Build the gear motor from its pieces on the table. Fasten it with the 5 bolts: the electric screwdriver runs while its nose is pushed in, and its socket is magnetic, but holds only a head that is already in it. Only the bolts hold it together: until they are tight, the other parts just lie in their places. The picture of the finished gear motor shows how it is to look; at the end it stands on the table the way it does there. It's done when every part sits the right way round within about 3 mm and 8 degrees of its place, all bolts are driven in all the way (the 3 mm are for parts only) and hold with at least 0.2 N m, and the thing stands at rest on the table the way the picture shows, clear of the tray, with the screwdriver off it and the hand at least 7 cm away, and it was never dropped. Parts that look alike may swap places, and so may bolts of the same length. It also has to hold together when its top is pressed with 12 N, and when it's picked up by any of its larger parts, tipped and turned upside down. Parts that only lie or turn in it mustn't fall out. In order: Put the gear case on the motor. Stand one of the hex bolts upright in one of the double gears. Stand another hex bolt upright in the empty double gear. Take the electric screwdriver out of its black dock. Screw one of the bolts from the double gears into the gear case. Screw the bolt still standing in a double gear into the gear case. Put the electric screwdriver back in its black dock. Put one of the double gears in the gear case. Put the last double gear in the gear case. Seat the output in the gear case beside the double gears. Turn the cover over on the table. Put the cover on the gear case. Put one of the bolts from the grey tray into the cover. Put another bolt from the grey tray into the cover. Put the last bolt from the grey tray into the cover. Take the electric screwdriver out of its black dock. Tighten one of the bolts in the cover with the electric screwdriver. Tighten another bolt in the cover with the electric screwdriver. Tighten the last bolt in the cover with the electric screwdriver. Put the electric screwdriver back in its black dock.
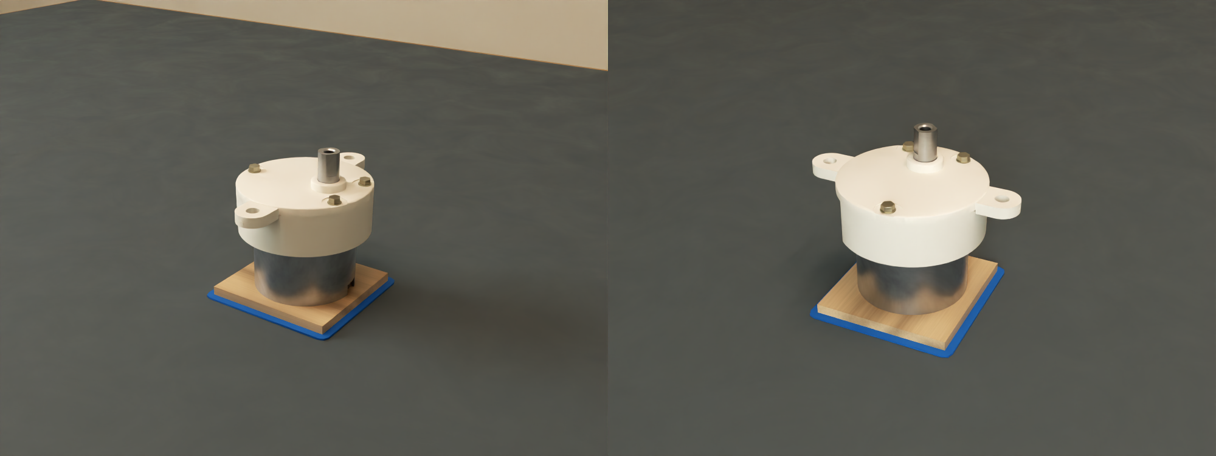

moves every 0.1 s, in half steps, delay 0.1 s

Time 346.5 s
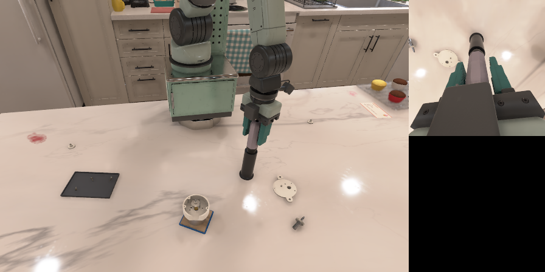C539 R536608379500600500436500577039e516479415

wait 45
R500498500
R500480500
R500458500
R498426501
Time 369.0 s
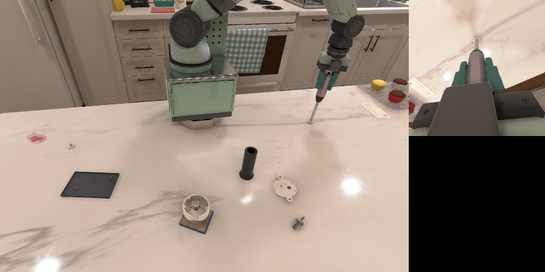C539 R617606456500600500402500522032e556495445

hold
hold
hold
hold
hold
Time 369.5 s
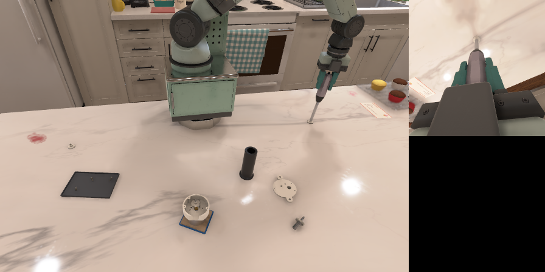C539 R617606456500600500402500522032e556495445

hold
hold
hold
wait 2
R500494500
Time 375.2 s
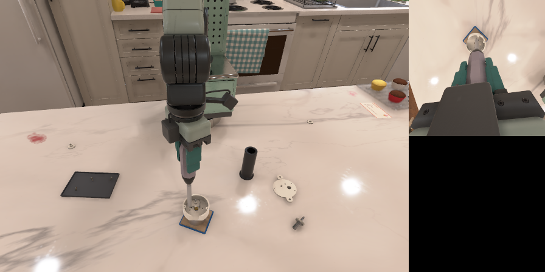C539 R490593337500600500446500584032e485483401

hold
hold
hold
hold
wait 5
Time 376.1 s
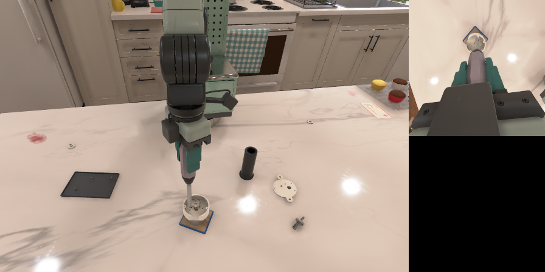C539 R490593337500600500446500584032e485483401

hold
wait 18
R500500500
R500504500
R500506500
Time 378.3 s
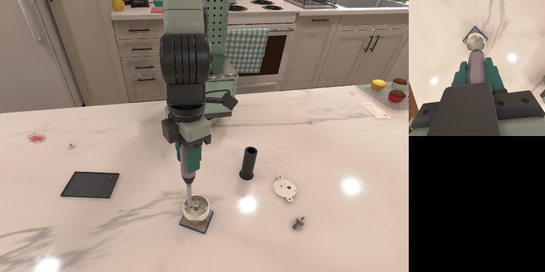C539 R490593337500600500446500584032e485483401

R500508500
R500506500
R500504500
R500502500
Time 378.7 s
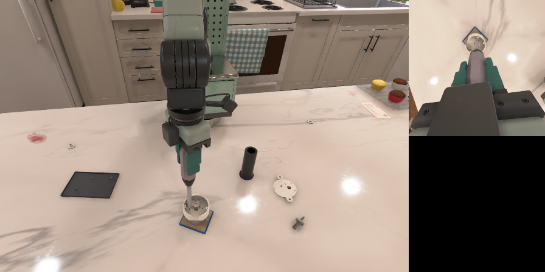C539 R490595337500600500446500584032e485484400

R500502500
R500502500
R500502500
R500502500
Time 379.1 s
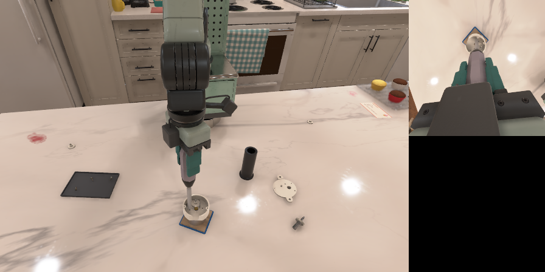C539 R490596337500600500446500584032e485484400

R500502500
hold
hold
hold
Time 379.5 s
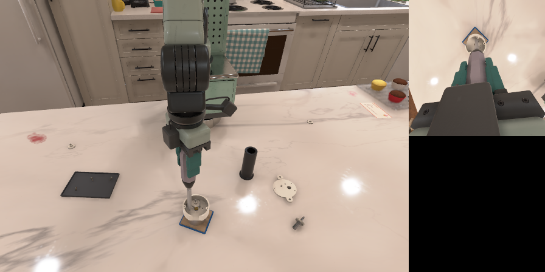C539 R490596337500600500446500584032e485485399

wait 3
R500500500
R500502500
R501506502
R501506502
R500506500
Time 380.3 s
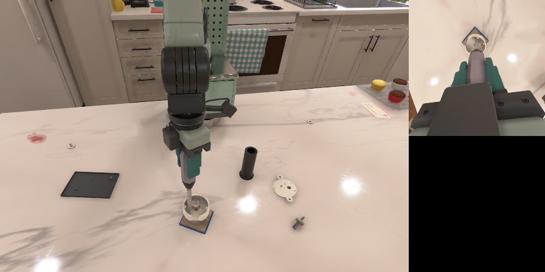C539 R490597337500600500446500584032e485485399

R500506500
R500508500
R500510500
R500510500
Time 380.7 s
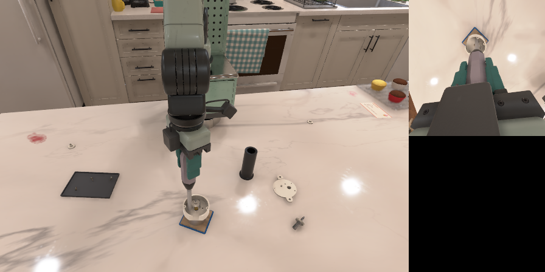C539 R490598337500600500446500584032e485486398

hold
hold
hold
R500508500
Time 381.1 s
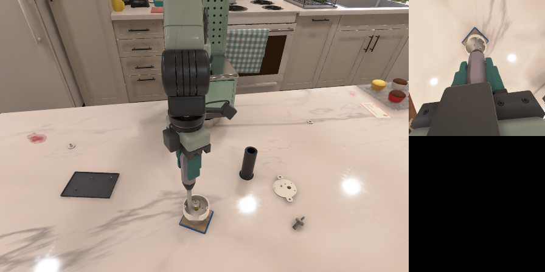C539 R490598337500600500446500584032e485486398

hold
hold
hold
R498508501
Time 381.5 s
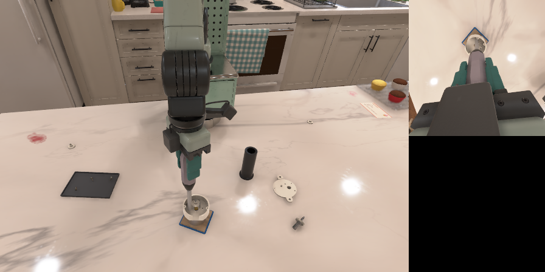C539 R490598337500600500446500584032e485486398

hold
R501508502
hold
R500508500
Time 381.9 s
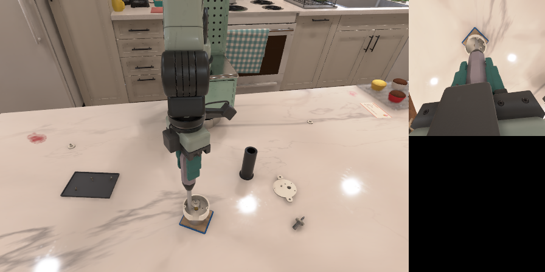C539 R490599337500600500446500584032e485486398

hold
hold
hold
hold
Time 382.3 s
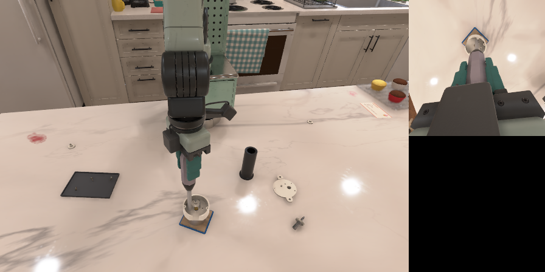C539 R490599337500600500446500584032e485486398

R498508501
hold
hold
R501508502
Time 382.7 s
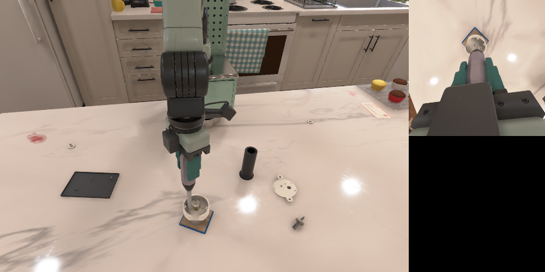C539 R490599337500600500446500584032e485486398

hold
R500508500
R500508500
hold
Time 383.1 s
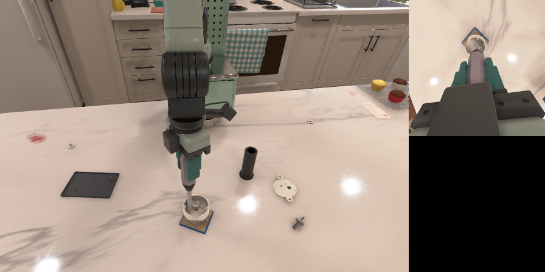C539 R490599337500600500446500584032e485486398

hold
hold
hold
hold
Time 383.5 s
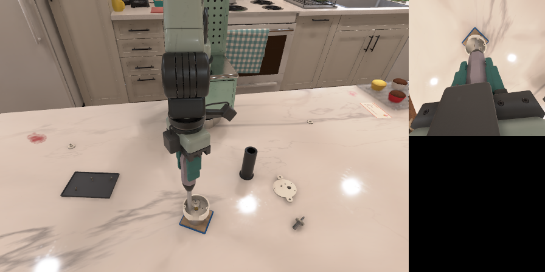C539 R490599337500600500446500584032e485486398

hold
hold
hold
hold
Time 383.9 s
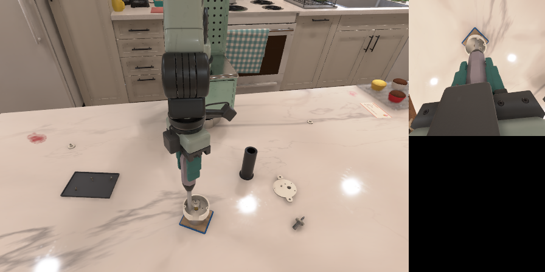C539 R490599337500600500445500583032e485486398

hold
hold
hold
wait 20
R499506503498500501500
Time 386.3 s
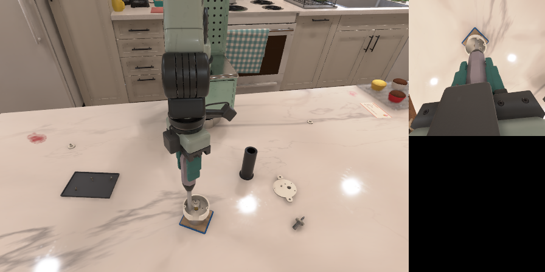C539 R490599337500600500446500584032e485486398

R497502514489500500500
R495500527480500497500
R493502539473500495500
R491506546466500493500
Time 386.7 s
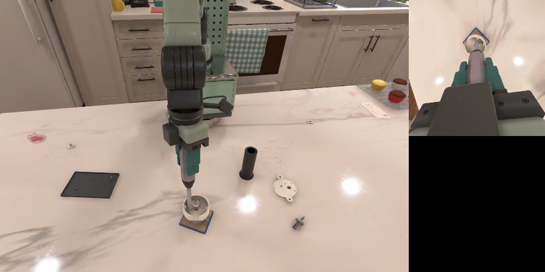C539 R490599341502599489446510583032e484482402

R490510548463500492500
R491512546466500493500
R493506532475500496500
R496494518489500498500
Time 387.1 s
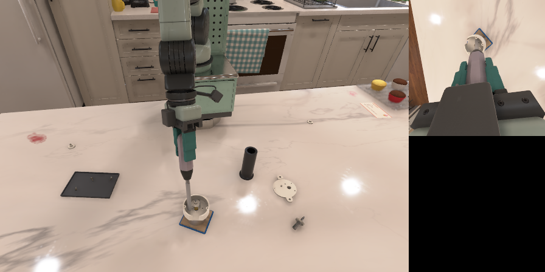C539 R488601351507593463446535577032e479475412

R496472508495500498500
R499454503
R500456500
R500470500
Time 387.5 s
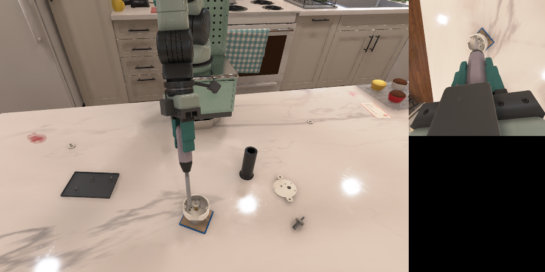C539 R487594353508591460447538576032e477471420

hold
R500494500
hold
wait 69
R500492500
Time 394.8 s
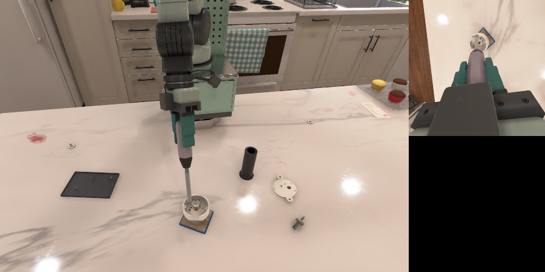C539 R487592353508591460447538576032e477471421

R500474500
R496458501
R487454505
R468460512501502502500
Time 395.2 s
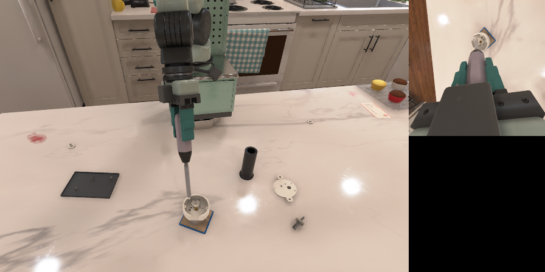C539 R487586353508591460447538576032e477469425

R438468522506508504500
R413478531510510505500
R401486538512512504500
R397490544512514504500
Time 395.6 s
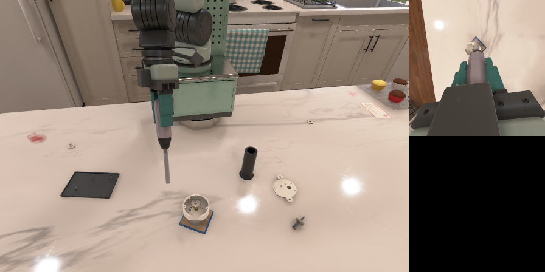C539 R472581358503594465450532581032e474466434

R397494544512514504500
R395496544512514504500
R397500544510512505500
R395502546510512503500
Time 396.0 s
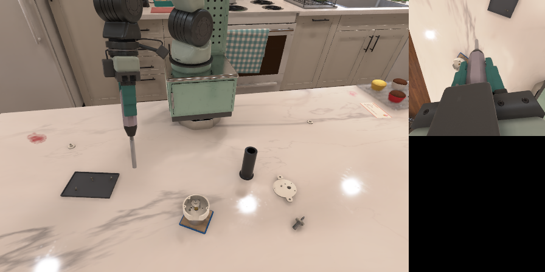C539 R450580368498596473458523588032e471465438

R401504549511514502500e464506507
R401504549511514502500
R401508550511512500500
R401510550508512499500
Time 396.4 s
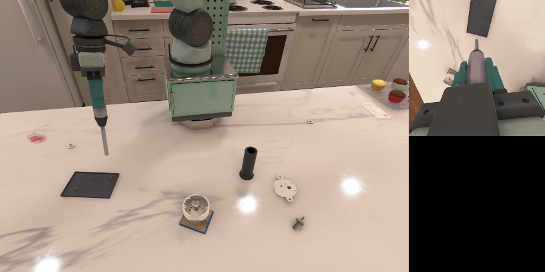C539 R428581378494598482466516593032e463466440

R406510551508514499500
R404512553510514498500
R406516553510512498500
R403518556509512497500
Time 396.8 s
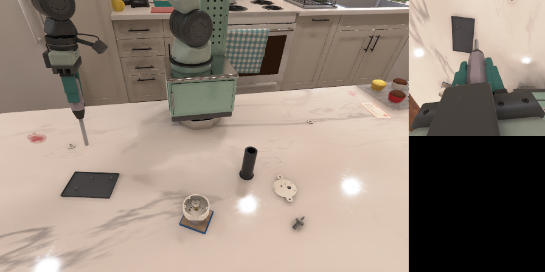C539 R405584391495599490477509597032e451471439

R407520555508512497500
R411524553508512497500
R413532555509512495500
R419538553509512495500
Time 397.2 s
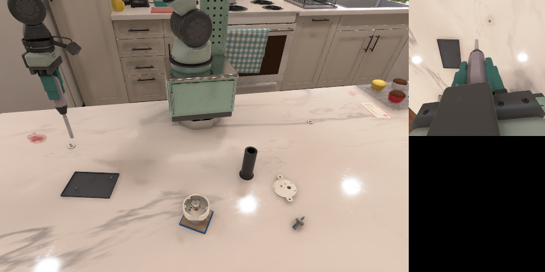C539 R385590403498600497486503599032e438478439

R435546543506510498500
R453548530504506499500
R476542515
R493528505
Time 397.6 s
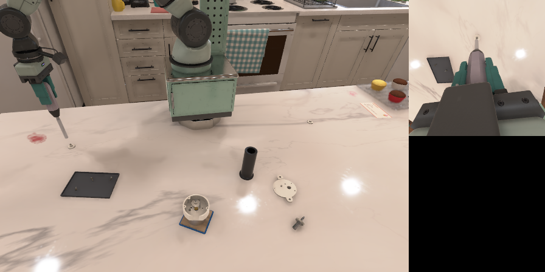C539 R375600410500600500491500600032e428486437

R500514500
hold
hold
hold
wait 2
